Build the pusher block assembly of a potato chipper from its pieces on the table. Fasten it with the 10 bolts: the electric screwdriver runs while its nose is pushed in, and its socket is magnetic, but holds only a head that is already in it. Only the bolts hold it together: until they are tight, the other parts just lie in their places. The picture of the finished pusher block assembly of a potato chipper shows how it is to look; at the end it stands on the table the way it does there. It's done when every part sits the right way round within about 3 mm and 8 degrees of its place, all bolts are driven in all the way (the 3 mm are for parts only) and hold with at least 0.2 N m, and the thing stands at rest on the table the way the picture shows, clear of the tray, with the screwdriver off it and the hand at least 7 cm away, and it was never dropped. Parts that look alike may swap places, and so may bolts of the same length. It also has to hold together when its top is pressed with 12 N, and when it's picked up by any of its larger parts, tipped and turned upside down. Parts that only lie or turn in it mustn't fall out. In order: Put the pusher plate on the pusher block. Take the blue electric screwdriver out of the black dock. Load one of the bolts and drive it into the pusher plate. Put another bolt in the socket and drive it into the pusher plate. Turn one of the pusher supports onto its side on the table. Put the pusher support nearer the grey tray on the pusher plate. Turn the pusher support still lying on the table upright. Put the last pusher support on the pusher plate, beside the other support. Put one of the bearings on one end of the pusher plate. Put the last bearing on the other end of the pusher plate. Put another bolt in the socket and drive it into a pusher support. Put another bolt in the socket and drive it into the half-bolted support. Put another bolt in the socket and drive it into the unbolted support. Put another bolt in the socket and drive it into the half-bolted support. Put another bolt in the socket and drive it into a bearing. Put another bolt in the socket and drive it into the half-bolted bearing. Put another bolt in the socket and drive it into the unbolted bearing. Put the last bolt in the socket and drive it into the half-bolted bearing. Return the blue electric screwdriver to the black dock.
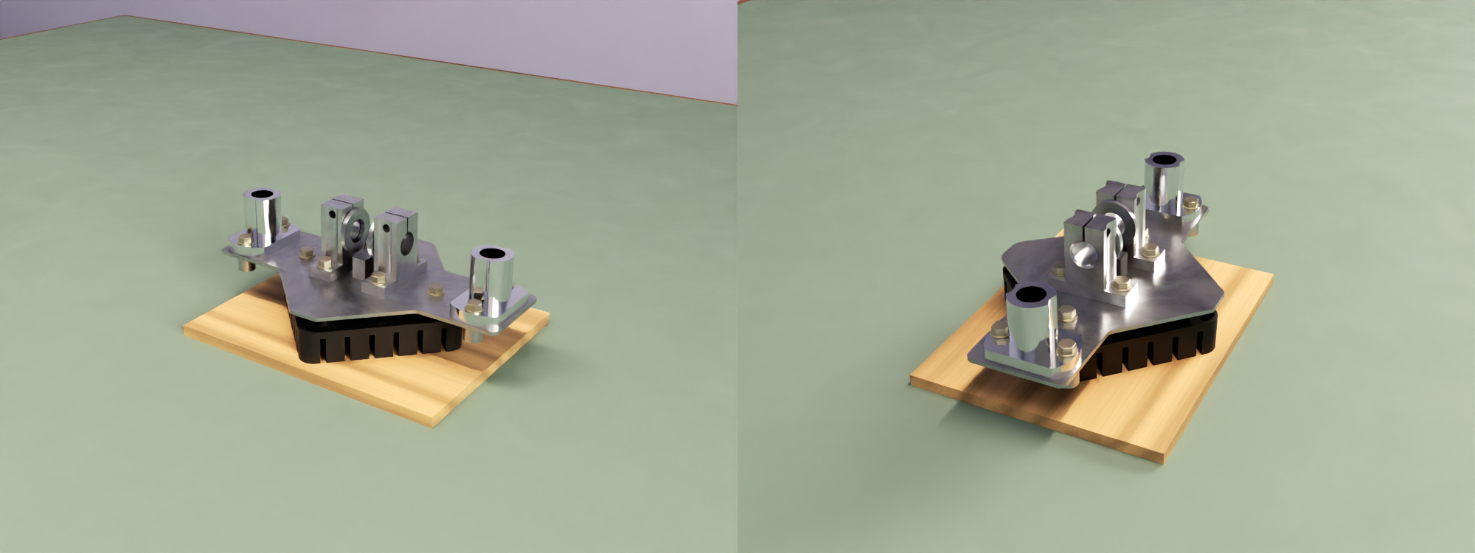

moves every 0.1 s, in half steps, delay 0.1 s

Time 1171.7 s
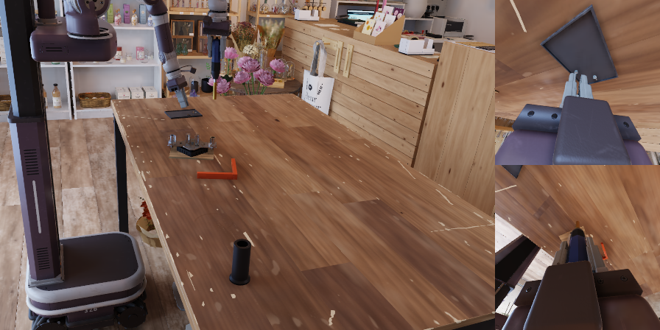C524 R477586682501600504599500484035e432487647 L442658753536593489526501597009e402539743

hold
hold
hold
hold
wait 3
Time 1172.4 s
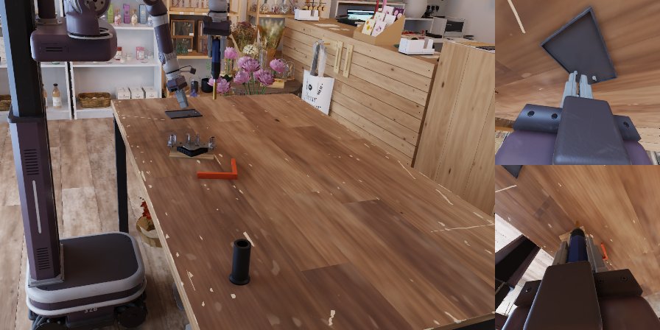C524 R477586682501600504599500484035e432487647 L442658753536593489526501597009e402539743

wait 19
L501498496
L508498494
L520502492
L528508489501500499500
L530514487
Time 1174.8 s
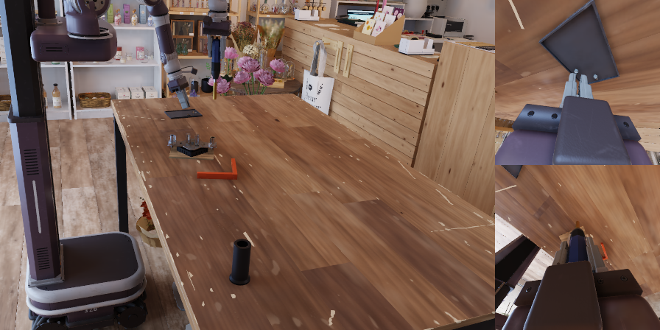C524 R477586682501600504599499484035e432487647 L445659752536593489526501596009e404541742

L528518489
L518518490
L507516496501502499503
L499510499501502499503
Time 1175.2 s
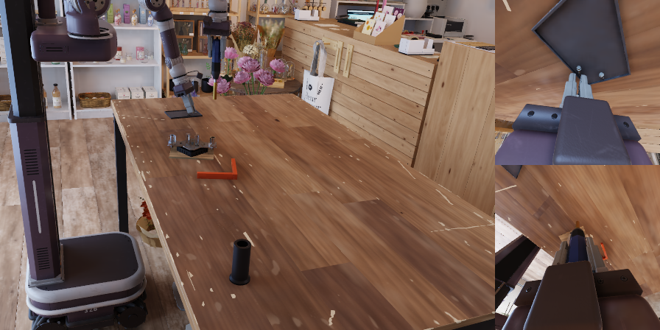C524 R478586682501600504599500484035e432487647 L450663750536593490527500596010e407546741

L497506497500500500496
L499502499
hold
hold
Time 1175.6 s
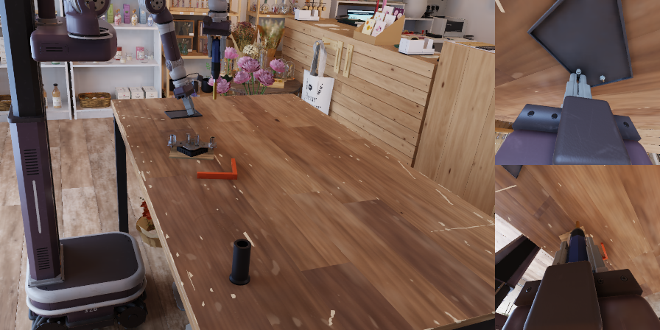C524 R477586682501600504599500484035e432487647 L450665750536593490527500596006e407547741

hold
L497498500500500503500
L494498503500500508500
L490500504500500514500
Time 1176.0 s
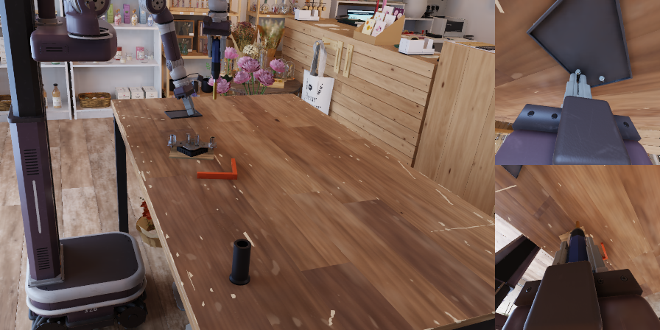C524 R477586682501600504599500484035e432487647 L450665751534594489527501596006e408546741

L490502507501500518500
L489504511507500521500
L489502511510500521500
L491500508510500516500
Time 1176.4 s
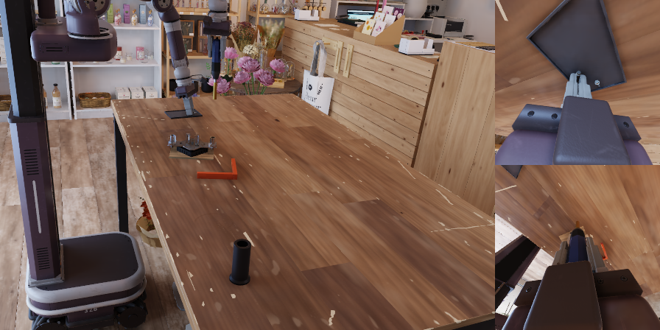C524 R478586682501600504599499484035e432487647 L448666753519598493527502596006e415544744

L494498506507500510500
hold
hold
L497498497501500499500
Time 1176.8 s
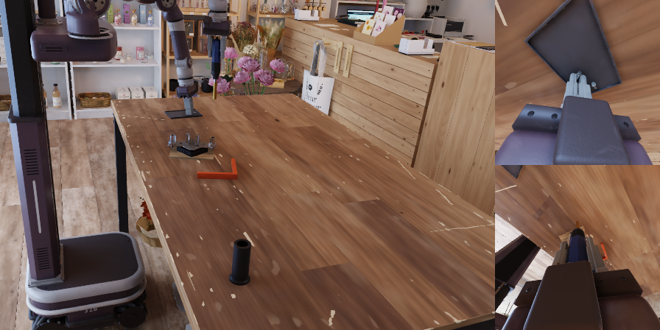C524 R477586682501600504599500484035e432487647 L447666754515599495527501596006e417544743

hold
hold
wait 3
L496500499
hold
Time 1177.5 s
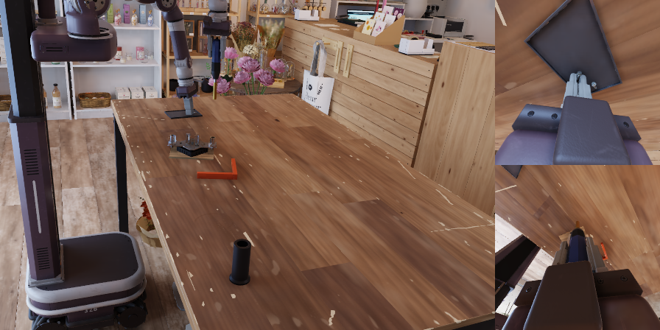C524 R477586682501600504599500484035e432487647 L447666754515599496527500596006e417544743

L497498497500500500494
hold
hold
hold
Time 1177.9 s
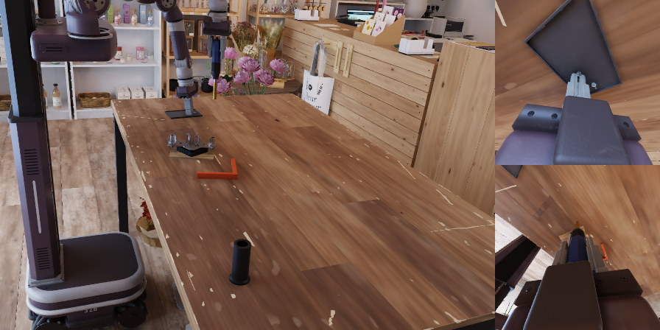C524 R477586682501600504599500484035e432487647 L447666754515599496527500596003e417544743

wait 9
L497494497
L497484497
L496474499501500501500
L493466499503504508500
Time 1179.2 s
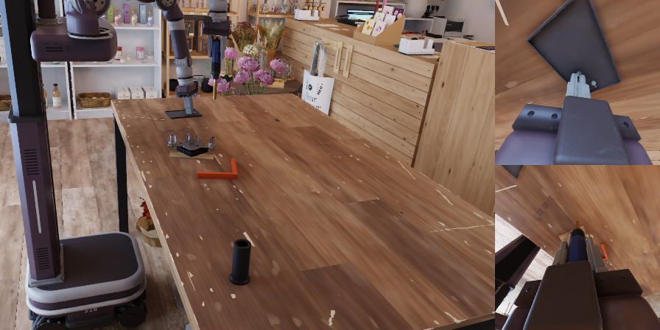C524 R477586682501600504599500484035e432487647 L447664754515599496527500596003e417541743

L492464497506508514500
L493466499508510517500
L497468503511508511500
L500472506517504492500
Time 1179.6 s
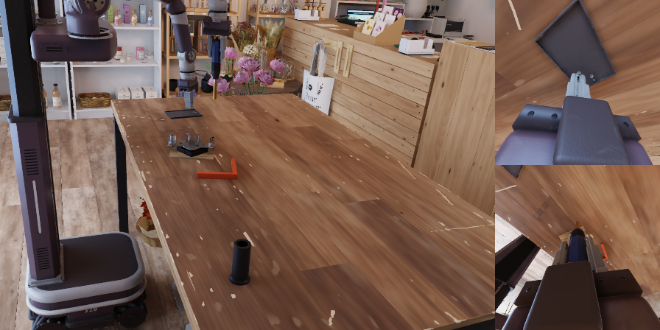C524 R478586682501600504599500484035e432487647 L446657755505600501533497594003e420535741

L507474504521502470500
L510472504524500459500
L511470506527500456500e490490493
Re503502500 L510474496523508466500
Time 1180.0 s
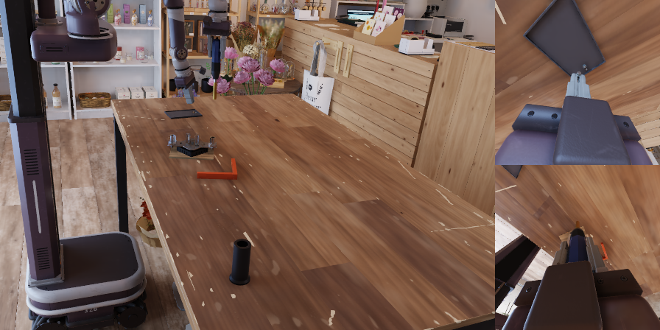C524 R477586682501600504599500484035e432487647 L448652756531593518529473592003e419529739

L507482482517520483500
L513486465520536492500
L516494448527554493500
L523490438534564492500
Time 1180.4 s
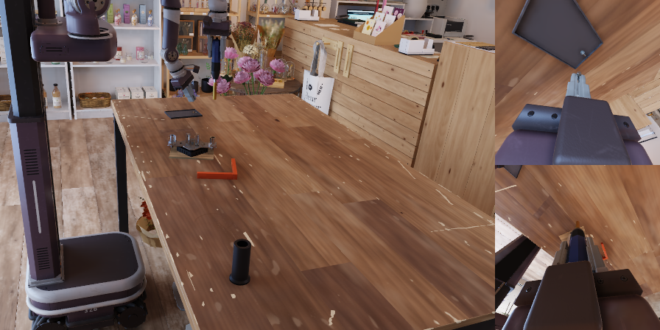C524 R478586682501600504599500484035e432487647 L451649750545587523548456576003e421529735

L524490434538568490500
L524488434541568490500
L524490434542568489500
L526488432544566487500
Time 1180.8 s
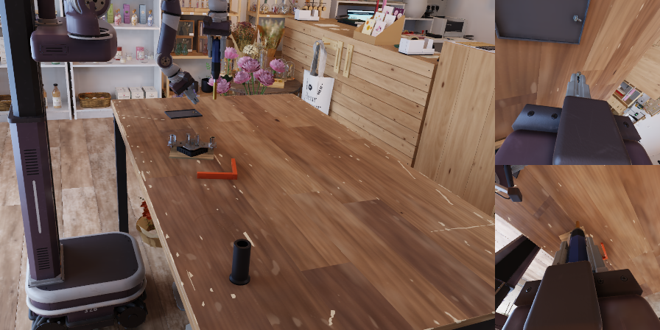C524 R477586682501600504599500484035e432487647 L456647736561577521571436529003e424533725

L528486429545564486500
L526486429548562486500
L524488428550560485500
L523490427551560483500
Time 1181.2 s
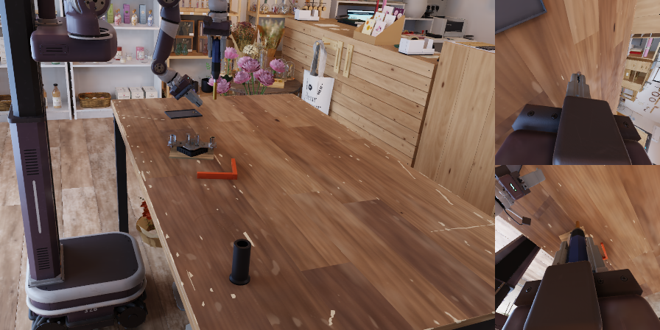C524 R478586682501600504599500484035e432487647 L463644721576564514565429471003e426539715

L521490425552558482500
L521486425552554479500
L524484425554552477500
L526484427557550475500
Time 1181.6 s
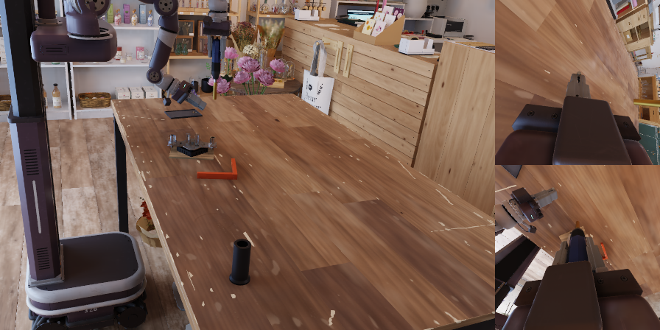C524 R478586682501600504599500484035e432487647 L468642706587549502534444424003e427546705

L523486427558548473500
L520486427558544470500
L521484428559542469500
L519484431551534472500
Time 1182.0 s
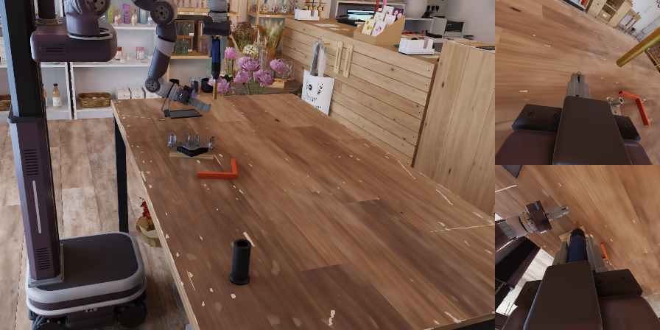C524 R478586682501600504599500484035e432487647 L473639690594532489496480402003e425553695

L516486436537524480500
L511486449521514487500
L507488465508506494500
L503492480
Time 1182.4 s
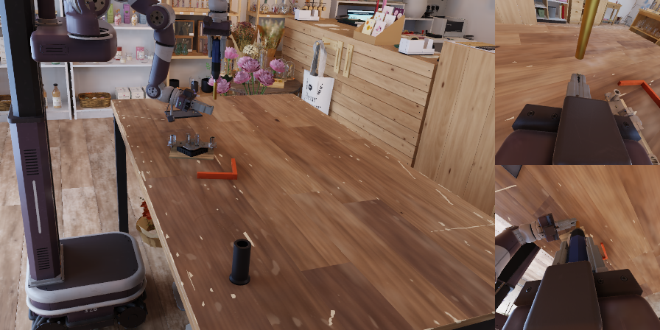C524 R478586682501600504599500484035e432487647 L476637679595525483483500402003e424554688

L500494492500500500500
hold
hold
hold
hold
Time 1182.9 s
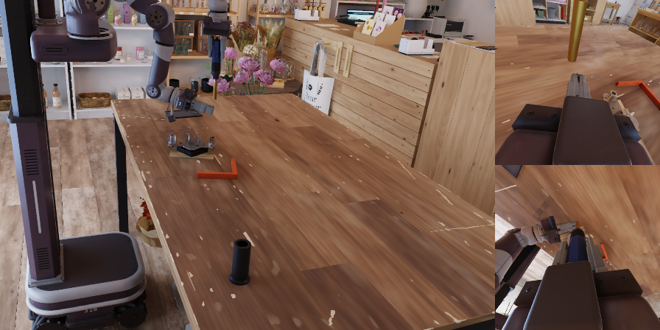C524 R478586682501600504599500484035e432487647 L477636678595525483483500402003e424554687

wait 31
R497498497
R497502494
R494506489
R493512482
R493514482
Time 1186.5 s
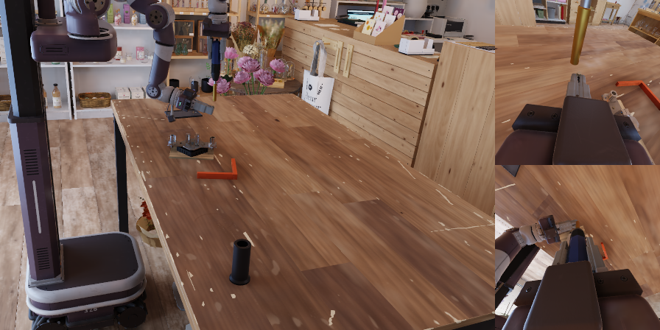C524 R477589680501600504599500484035e433487646 L477636678595525483483500402003e424554687

R494510489
R494506494
R494506497
R494504500
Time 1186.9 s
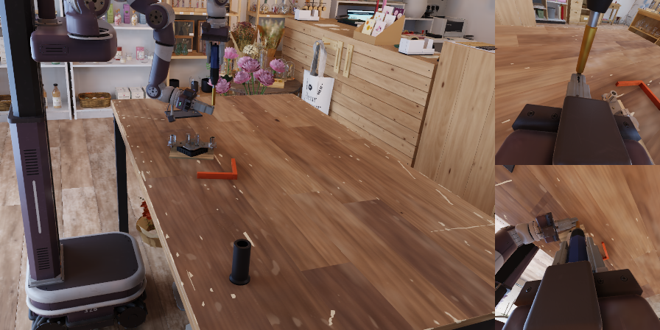C524 R477591678501600504599500484035e433488646 L477636678595525483483500402003e424554687

R496502501
hold
R497498500
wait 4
R494496500
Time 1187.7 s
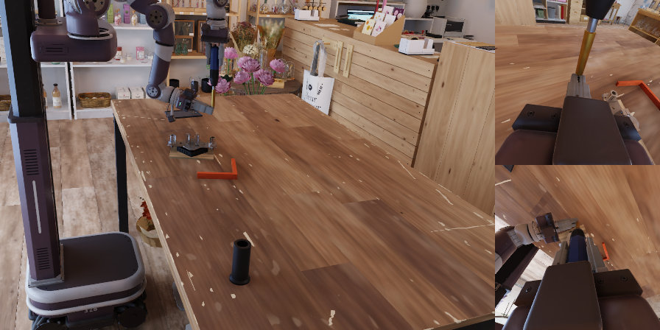C524 R476592678501600504599500484035e433488646 L477636678595525483483500402003e424554687

R494494500
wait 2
L499498501
R497498500
R497502500
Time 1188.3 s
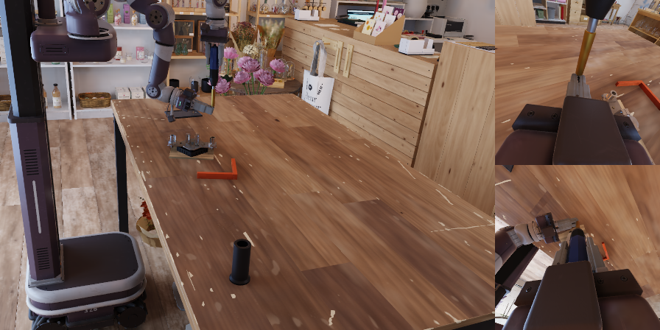C524 R476592678502600504599499484035e433488646 L477636678595525483483500402003e424554687

R496508501
R494508500
R494508500
R496506499
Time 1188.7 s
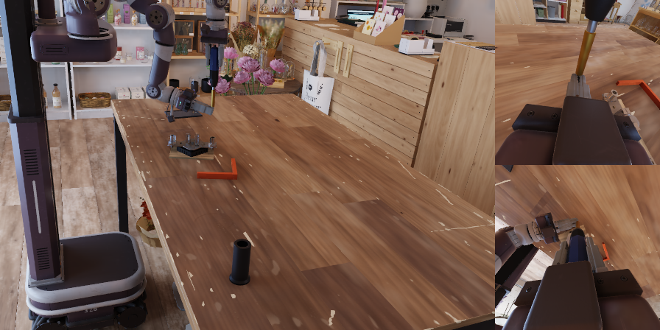C524 R476593679501600504599499484034e433489647 L477637678595526483483500402001e424554687

hold
R496498499
R496494499
hold
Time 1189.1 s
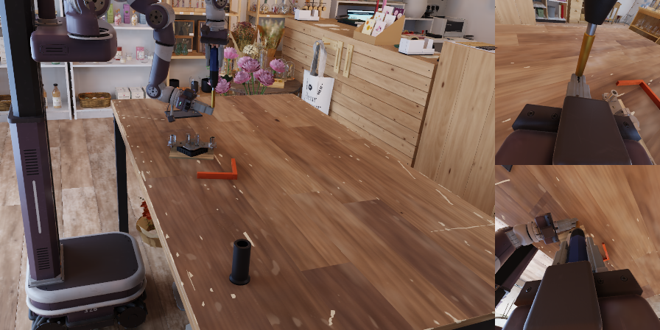C524 R476593678502600504599499484034e433488646 L477637678595526483483500402003e424553687

hold
hold
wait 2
L499496499500500497521
hold
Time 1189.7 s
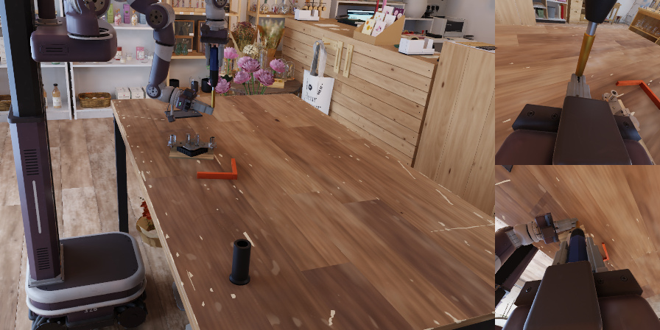C524 R476593678502600504599499484034e433488646 L477636678595525483483500402008e424553687

R499496501 L496500501500500500500
L496500501
hold
hold
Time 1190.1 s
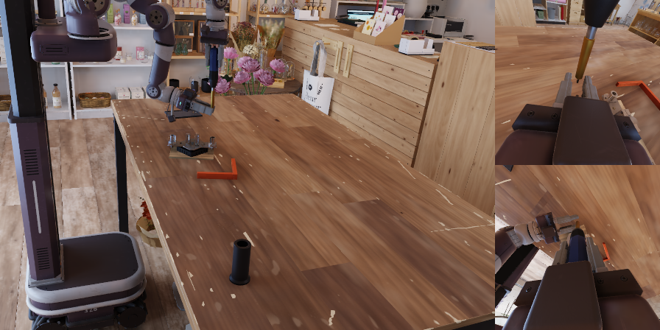C524 R476593678501600504599500484034e433489646 L477636678595525483483500402024e424554687

hold
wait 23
R497494500 L497498500
L492500500
R497492500 L483502500501500501483
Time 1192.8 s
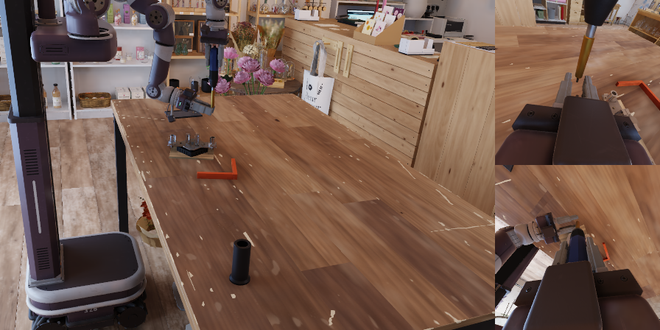C524 R476593678501600504599500484034e433488646 L477636678595525483483500402024e424554687

R497488497 L470508490503506506500
R499486493 L460514474504512513500
R499490479 L452524449507520524500
R502496459 L448534431511528534500
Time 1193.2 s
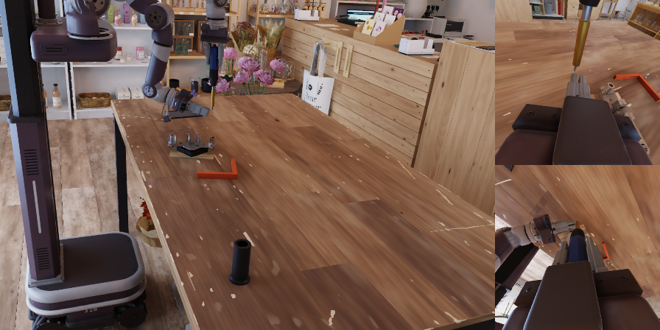C524 R476592677501600504599500484034e433487645 L470639674592532478477501403003e423552684

R506506435 L449540424513532535500
R509516418 L459540428513528533500
R507522411 L476538448508520523500
R506524410 L489534466503512514500
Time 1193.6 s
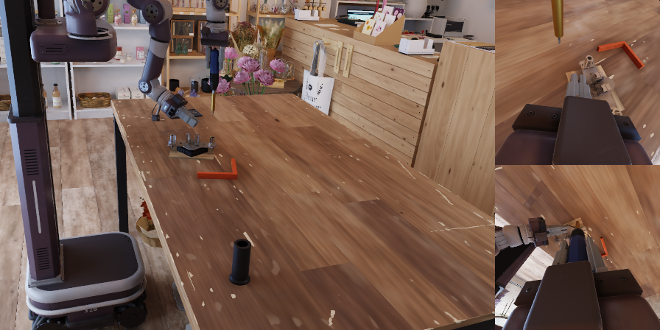C524 R478595663501600505599500484034e435486637 L461647659577554465458501409003e423548677

R506528415 L499532484501506507500
R504534425 L501526493
R502540445 L503520497
R501544465 L501516499
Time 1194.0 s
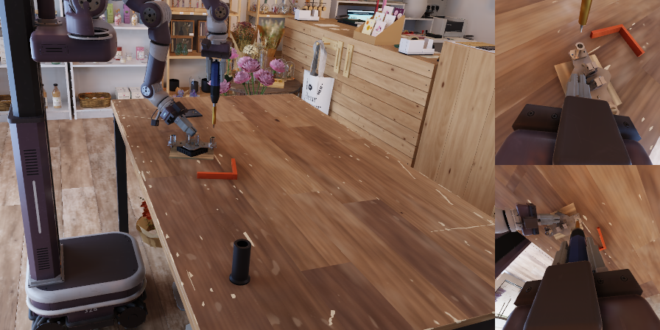C524 R480602646501600505599500484034e440489630 L461654656573558463454500411003e422553676

R497544483 L500510500
R493538496 L499506501
R493526501 L497502503
R496514501 L497504503
